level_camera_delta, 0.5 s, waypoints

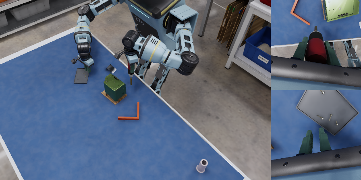R -327 1261 1190, 0 100 0, -75 0 66, 16. L -18 1008 968, 0 100 0, -33 0 95, 37. Base. Camera 1329, 1 78 63, 100 -1 0

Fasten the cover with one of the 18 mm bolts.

R470526521500540500503 L500499500500500500490
